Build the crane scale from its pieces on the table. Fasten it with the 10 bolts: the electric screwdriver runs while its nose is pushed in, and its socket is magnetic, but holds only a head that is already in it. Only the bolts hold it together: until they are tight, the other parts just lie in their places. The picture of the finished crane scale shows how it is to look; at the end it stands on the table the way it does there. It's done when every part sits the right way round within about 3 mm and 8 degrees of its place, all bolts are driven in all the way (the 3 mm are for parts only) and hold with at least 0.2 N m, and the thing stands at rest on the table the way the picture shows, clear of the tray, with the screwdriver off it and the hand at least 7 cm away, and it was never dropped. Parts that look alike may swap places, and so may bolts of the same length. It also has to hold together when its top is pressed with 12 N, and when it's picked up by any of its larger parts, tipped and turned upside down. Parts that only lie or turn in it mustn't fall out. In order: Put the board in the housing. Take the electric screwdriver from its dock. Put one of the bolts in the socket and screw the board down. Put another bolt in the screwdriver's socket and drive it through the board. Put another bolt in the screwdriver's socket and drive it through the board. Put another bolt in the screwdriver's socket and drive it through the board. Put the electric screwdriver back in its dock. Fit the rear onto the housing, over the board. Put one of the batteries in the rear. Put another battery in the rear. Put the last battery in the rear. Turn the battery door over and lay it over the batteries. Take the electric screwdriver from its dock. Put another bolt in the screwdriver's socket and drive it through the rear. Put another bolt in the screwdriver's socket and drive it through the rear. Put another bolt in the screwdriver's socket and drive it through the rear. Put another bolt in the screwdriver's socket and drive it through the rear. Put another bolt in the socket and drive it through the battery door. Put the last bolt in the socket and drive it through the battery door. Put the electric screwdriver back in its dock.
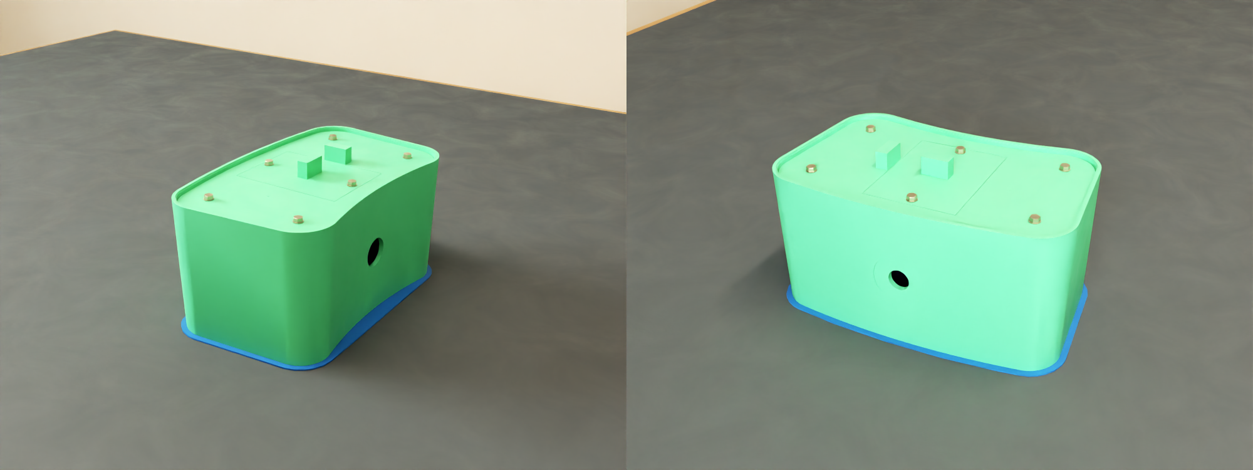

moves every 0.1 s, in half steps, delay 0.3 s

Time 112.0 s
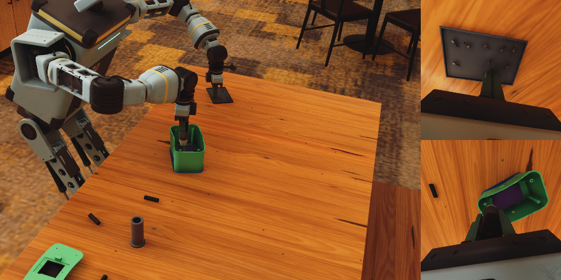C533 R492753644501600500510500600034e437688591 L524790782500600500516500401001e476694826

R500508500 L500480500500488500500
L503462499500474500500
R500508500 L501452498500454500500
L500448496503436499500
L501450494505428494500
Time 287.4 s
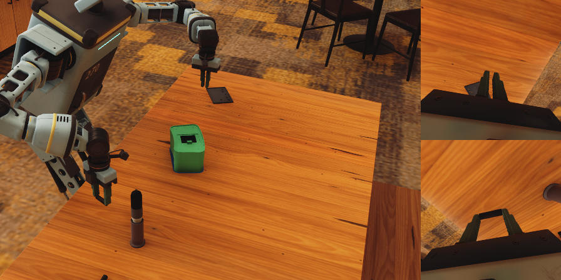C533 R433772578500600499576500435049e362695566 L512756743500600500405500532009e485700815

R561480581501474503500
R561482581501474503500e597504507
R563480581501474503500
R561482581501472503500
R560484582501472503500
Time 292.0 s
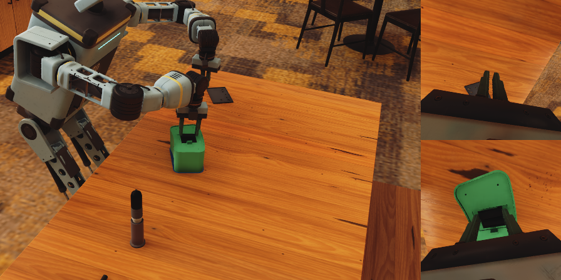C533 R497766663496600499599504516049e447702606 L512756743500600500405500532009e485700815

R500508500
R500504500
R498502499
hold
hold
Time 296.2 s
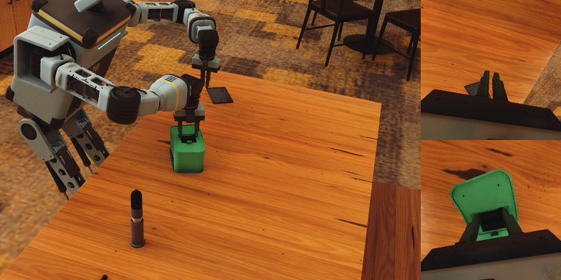C533 R497768662500600500599500516061e446704605 L512756743500600500405500532009e485700815

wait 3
R500496500
R502480501500500500505
R501458498
R498442490
R494442475500500500497
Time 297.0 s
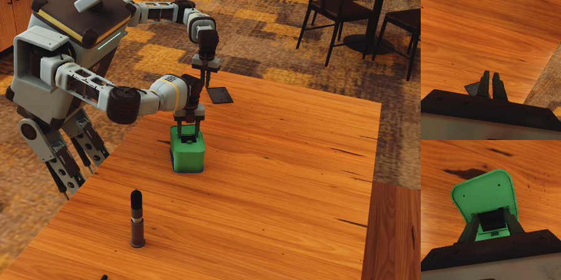C533 R497768662500600500599500516053e446703605 L512756743500600500405500532009e485700815

R487460440
R479482414
R476494402500500500507
R476498402
R476500402
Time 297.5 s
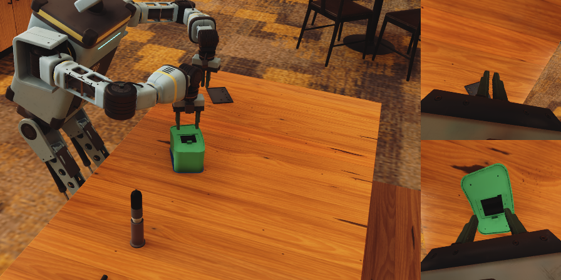C533 R495755653500600500599500516059e440697595 L512756743500600500405500532009e485700815

R474502403e440490449
R471500404
R466500406
R459502409
R457502410
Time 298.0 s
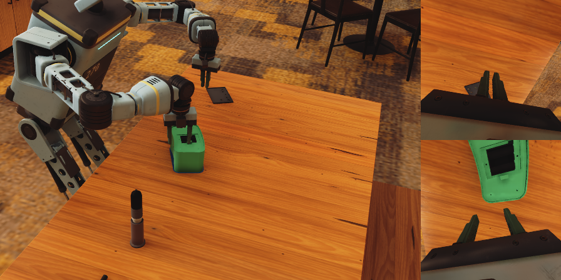C533 R488755627501600500599499516056e424695580 L512755743500600500405500532009e485700815

R454502411
R449502413
R445500416
R442500419
R438502421500500500500
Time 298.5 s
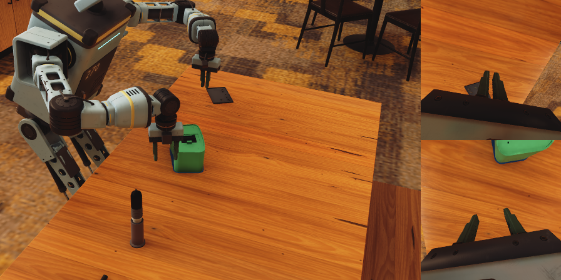C533 R476755601501600500599500516056e403695570 L512756743500600500405500532009e485700815

R434502424
R432502425
R432502425
R431502427
R430500429
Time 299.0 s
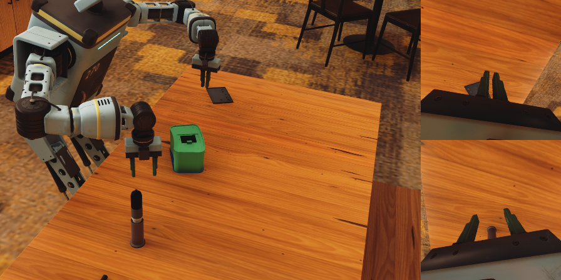C533 R460755580501600500599499516056e381694565 L512756743500600500405500532009e485700815

R427500431
R427500434
R430502438500500500500
R434502444
R449500458
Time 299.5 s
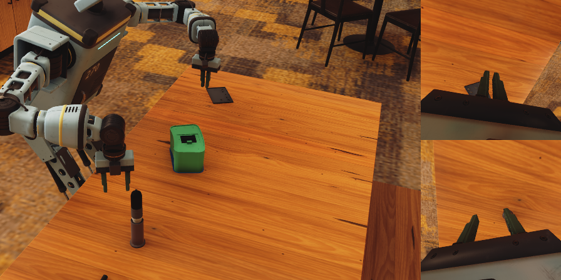C533 R440755560501600500599499516056e362692566 L512756743500600500405500532009e485700815

R467500473
R486500489
R495500496
hold
hold
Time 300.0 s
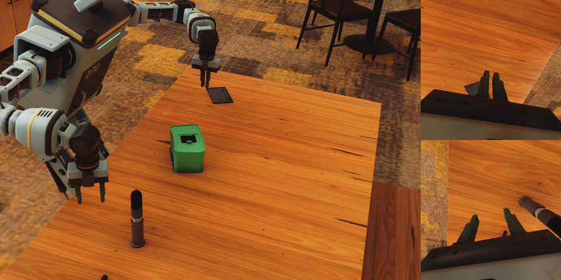C533 R427756548501600500599499516056e352690569 L512756743500600500405500532009e485700815

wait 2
B501499500
B504495500
B508489500
B512483500
B516477500
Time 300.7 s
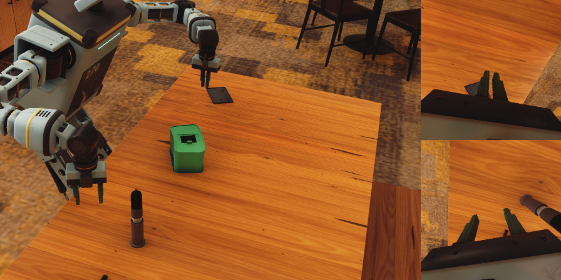C533 R427755547501600499599499516056e353690568 L512756742500600500405500532009e485700814

B520473500
B522469500
B524467500
B525465500
B525465500
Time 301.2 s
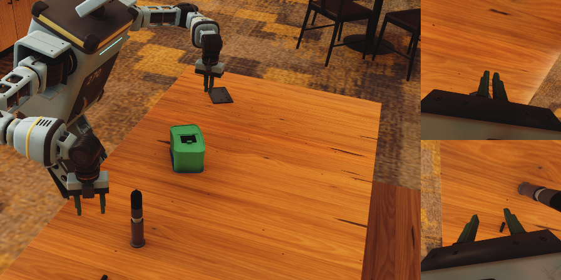C533 R431756532501600499599499516056e357690553 L517756727500600500405500532009e490700799

B524466500
B523468500
B521471500
B518475500
B515480500
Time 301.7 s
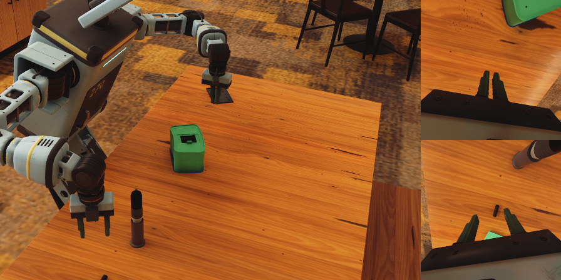C533 R438756510501600499599499516056e364690530 L523756705500600500405500532009e496700777

B511486500
B506491500
hold
hold
hold
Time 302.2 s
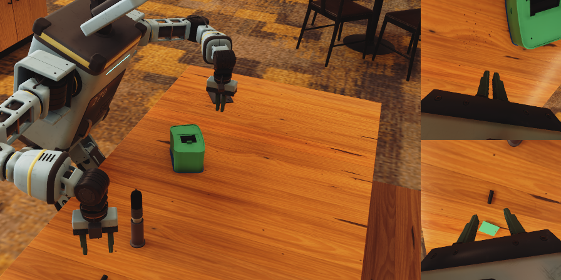C533 R442756498501600500599500516056e368690519 L527756693500600500405500532009e500700765

hold
hold
hold
hold
hold
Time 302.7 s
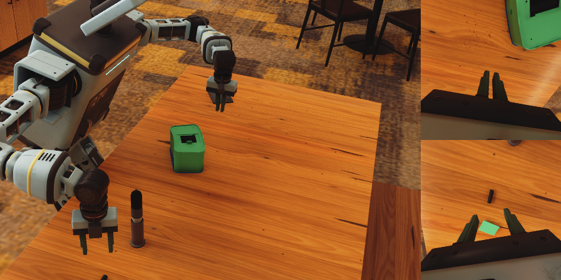C533 R442756498501600499599499516056e367690519 L527756693500600500405500532009e500700766

hold
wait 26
R500504500500506500500
R500510500500518500500
R499520497500534500504
R500526496500552500500
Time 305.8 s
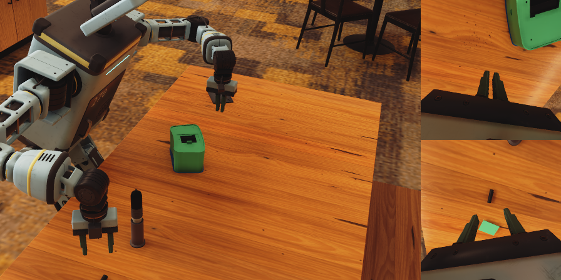C533 R442756498501600499599499516056e367690519 L527756693500600500405500532009e500700765

R499530497500564500500
R499530497500570500500
R499528497500572500500
R499528497500574500500
R499528497500574500500
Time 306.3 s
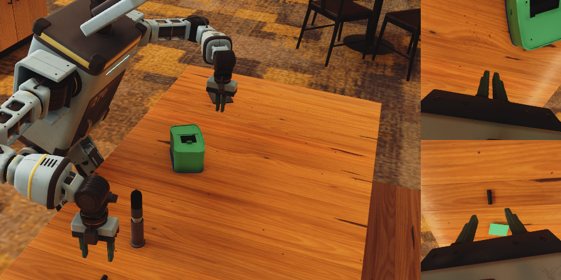C533 R441762497500600499596499472060e369691518 L527756693500600500405500532009e500700765

R501526498500574500500
R499526497500574500500
R500526496498574499500
R500528496498574499504
R500528496500574500500
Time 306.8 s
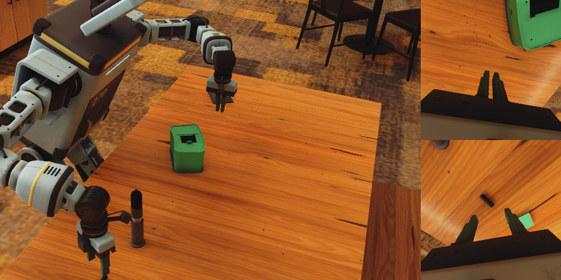C533 R441770497500600500556500417060e371692518 L527756693500600500405500532009e500700765

R499530497500572500500
R501532498500566500500
R501532498500552500500
R501532498500530500500
R501526498498512499500
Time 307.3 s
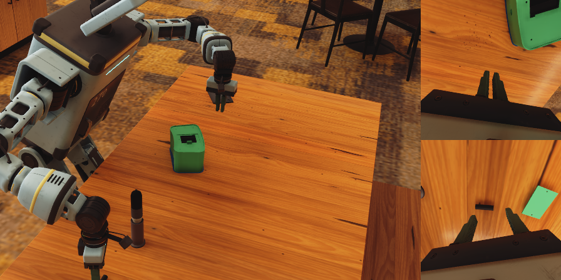C533 R441778496500600500490500400064e373694517 L527756693500600500405500532009e500700765

R500514500500504500503
hold
R500500500500500500495
hold
hold
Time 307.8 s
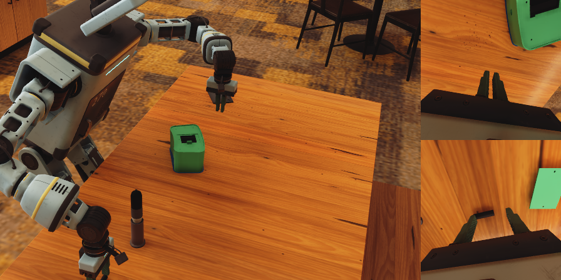C533 R441784495501600500470500405067e375696517 L527756693500600500405500532009e500700765

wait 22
R499500506500498500500
R497498516500496500500
R496498518500496500500
hold
R501500503
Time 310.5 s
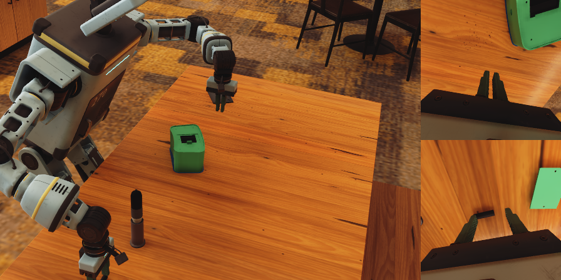C533 R441784496501600500471500404062e374695517 L527756693500600500405500532009e500700765

hold
hold
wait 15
R501504503500500500503
R502512510
R503518512500500500495
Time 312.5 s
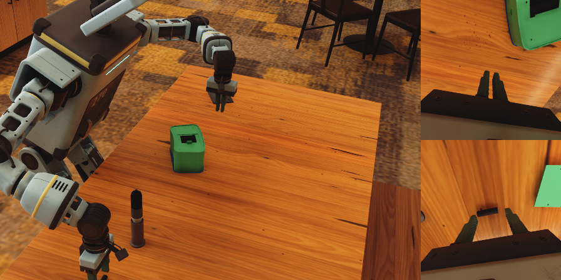C533 R441784498501600500472500404062e374695517 L527756693500600500405500532009e500700765

R501518507
R501514503
hold
hold
R499500502500500500460
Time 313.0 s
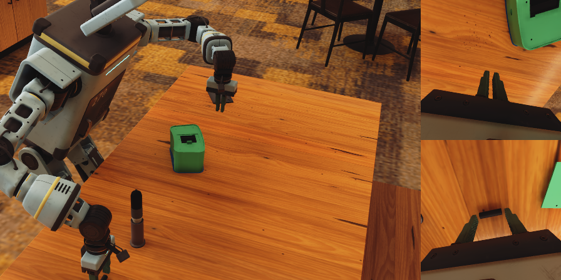C533 R441787500501600500472500404060e375696517 L527756693500600500405500532009e500700765

R499500502500500500460
R500500500500500500490
R500500500500500500490
R500500500500500500490
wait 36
R500486500 L504500511
R500464500 L508500524
R505440504501504498500 L514500545
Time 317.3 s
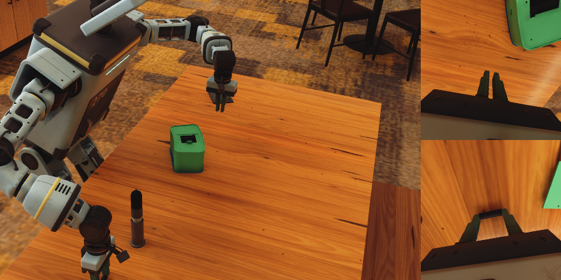C533 R441788500501600500472500404049e375696517 L527756693500600500405500532009e500700765

R513420511501508498500 L520500565
R526412519500510500500 L523500576
R541414531500510500500 L524502574
R555428542500512500500 L521502561
R562440550500514500500 L517500544
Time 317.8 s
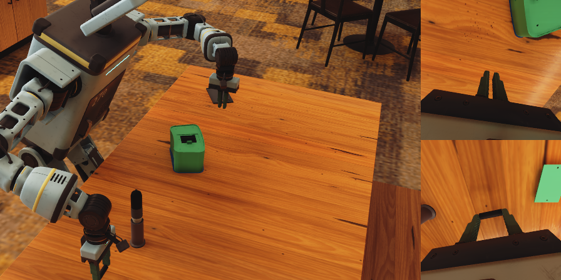C533 R443773502502600500468500405049e371693518 L531755705500600500405500532009e493699774

R570452558501514498500 L508500524
R575462561501516498500
R578472564502516501500e576510494 L502500501
R580480565501516498500
R580486565501518498500
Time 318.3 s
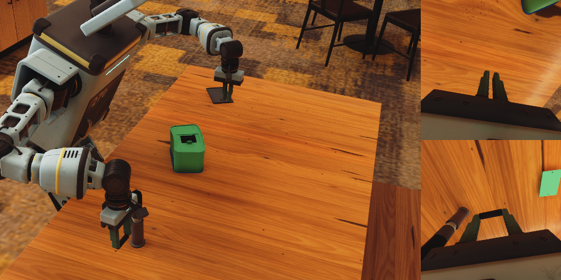C533 R460756515503600499457501410049e383695516 L535756717500600500405500532009e489698779

R579492567501518498500
R579492567501518498500
R575494570501518498500e586506515
R573494575501518498500
R566492580501518498500
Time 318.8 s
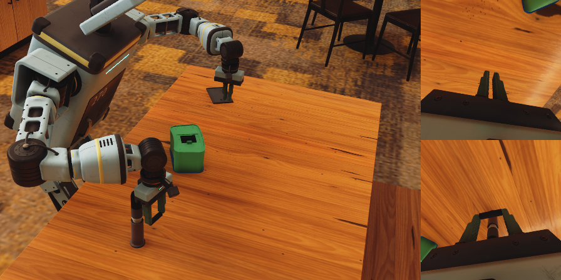C533 R481751533504600500442502418049e406699517 L535756717500600500405500532009e489697779

R560492582501518498500
R556496587501520498500
R550494595502520496500
R540492597502520496500
R530492599501518498500
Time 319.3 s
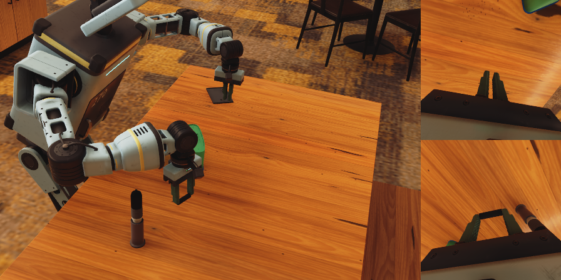C533 R499749555505600500429504430049e428701525 L535756717500600500405500532009e489698779

R523494600501518498500e560498542
R515494603503518499500
R508494604503520499500
R499494604503520499500
R493494603501518498500
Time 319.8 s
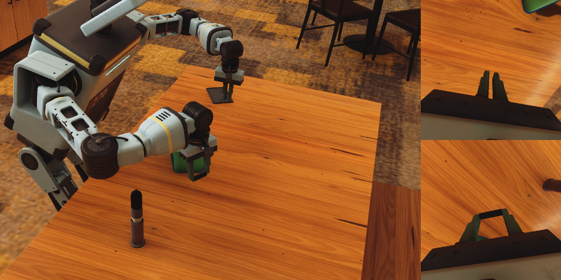C533 R508747582507600501417506444049e445701536 L535756717500600500405500532009e489698779

R488494603501516498500
R485494604503516499500
R482494602503516499500
R478496601503516499500
R479496599503516499500
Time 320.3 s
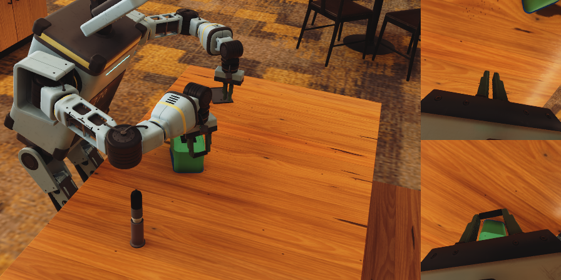C533 R507746610508600501409508459049e458703550 L535756717500600500405500532009e489698779

R482498598503516499500
R483500596501514498500
R482504593500512500500
R481512591502510501500
R483522585503510499500e518506569
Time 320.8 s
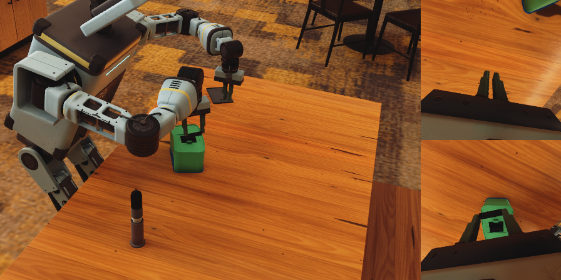C533 R501745638509600502404509474049e468704569 L535756717500600500405500532009e489698779

R491542560501508498500
R496562527501506498500
R500566504
R501554498
R498534499
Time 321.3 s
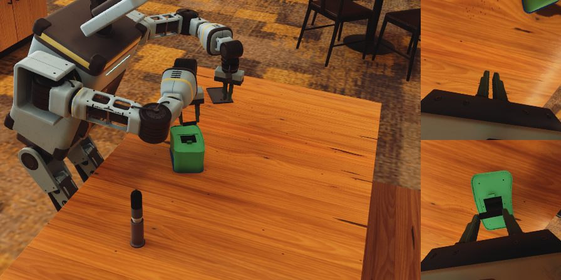C533 R497752659510600501402510483049e472708584 L535756717500600500405500532009e489698779

hold
R500502500
hold
hold
hold
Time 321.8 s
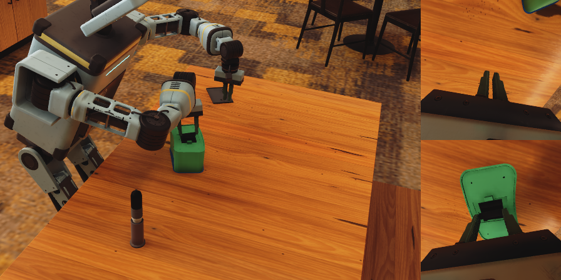C533 R497762659510599502402510483049e471712583 L535756717500600500405500532009e489698779

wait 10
R500502500
R499508502
R501514503
R501516503499502497500
R499512502
R496506500500500500500
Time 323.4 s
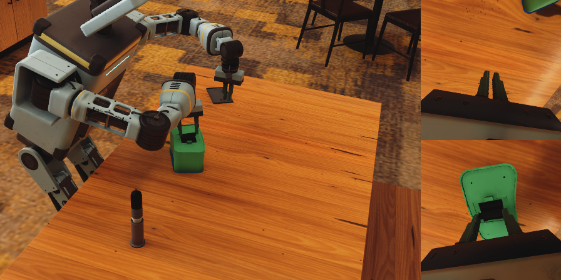C533 R497763659510599502402510483049e470713584 L535756717500600500405500532009e489698779

R494502499501500503500
R496504498499500511500
R500506500498500517500
R500508500498500514500
R500508500498500508500
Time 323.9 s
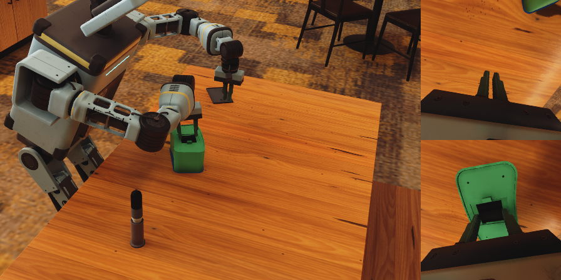C533 R497765659510600502402510484049e470714584 L535756717500600500405500532009e489698779

R500510500
R500510500
R500508500
hold
hold
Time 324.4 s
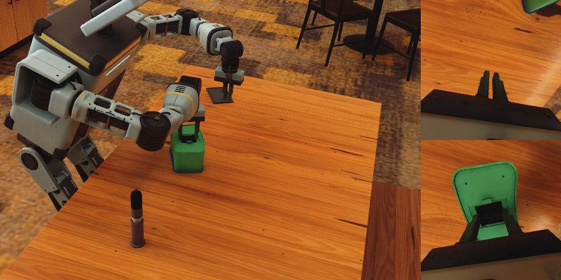C533 R497768659501600500401501484049e470715586 L535756717500600500405500532009e489698779

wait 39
R500502500500500500514
R500502500500500500507
hold
hold
hold
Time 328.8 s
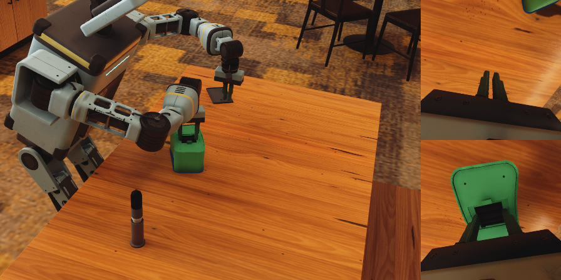C533 R497768659500600500401500484058e470715586 L535756717500600500405500532009e489698779

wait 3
R500496500
R500478500
R502458496
R502444486
R502444468500498500500
R503462439500494500500
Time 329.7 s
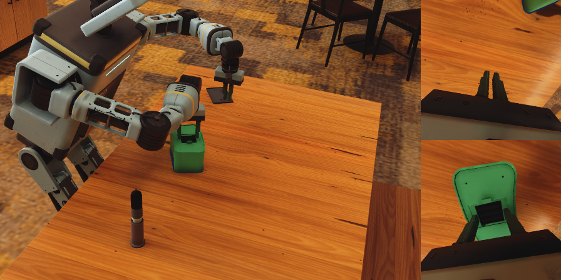C533 R497764659500600500401500484056e471713586 L535756717500600500405500532009e489698779

R503484411500492500504
R502496399500492500500
R500498398500492500500
R502500399499490502500
R502502399499488502500
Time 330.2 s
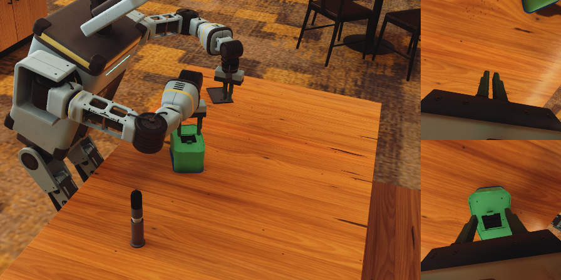C533 R498755640501600500402501479060e467709569 L535756717500600500405500532009e489698779

R502504399500488500500
R504504400500490500500
R503504397500490500500
R498504397498488499504e446486436
R496504398497488501500
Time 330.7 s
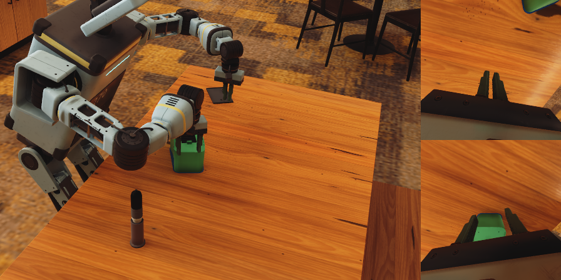C533 R499755613501600500405501469060e456708548 L535756717500600500405500532009e489698779

R493502399499488502500
R490504400500486500500
R489504399500486500500
R487504398500488500500
R483502401500488500500
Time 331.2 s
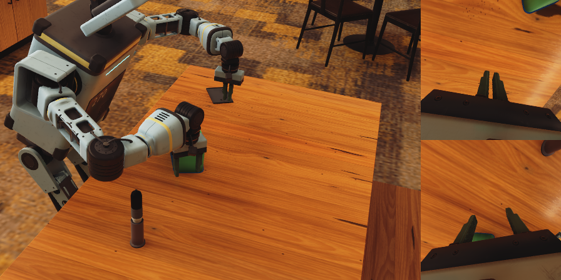C533 R497756585501600500409501458064e440705533 L535756717500600500405500532009e489698779

R480502399500486500500
R477502400500486500505e439484470
R474504401500486500500
R472502402498486499500
R466504404498486499500
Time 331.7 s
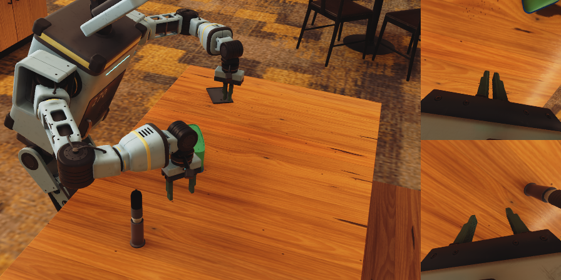C533 R493757557501600500415501447068e423703523 L535756717500600500405500532009e489698779

R463502407500486500500
R461502406500486500500
R460502408500486500500
R455502409500486500500
R451504412499486502505
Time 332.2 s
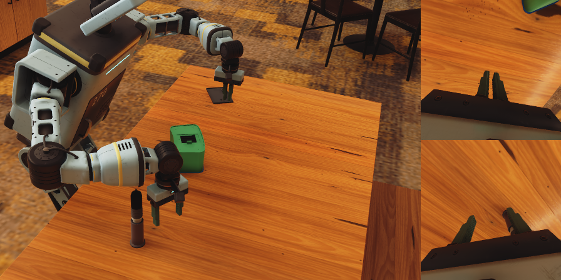C533 R483758530501600500423501436069e407700517 L535756717500600500405500532009e489698779

R448502415498488499500
R445502416498488499500
R442502417500488500500
R442504419500488500500
R442506419500488500500
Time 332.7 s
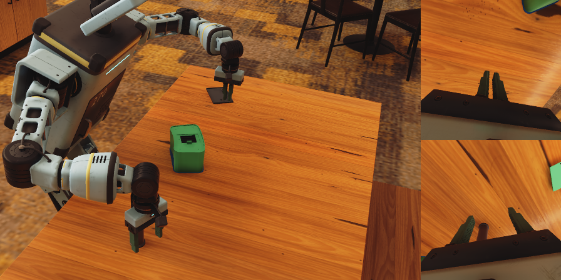C533 R470759506501600499432500427074e393698516 L535756717500600500405500532009e489698779

R442508421500488500500
R442512421500490500500
R444514422500490500500
R445520425499490502500
R449526427497490501504
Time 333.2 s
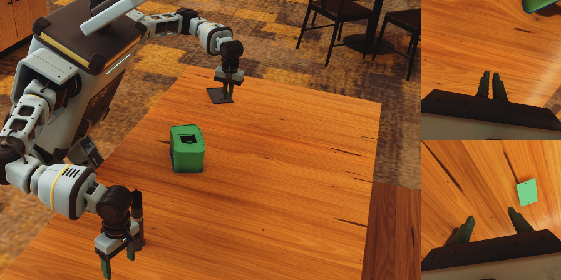C533 R454761484501600500441501419074e384696516 L535756717500600500405500532009e489698779

R453534431498492499500
R458544440500492500500
R465556452500492500497e521512499
R474562465 Le500496500
R487554481498498499500
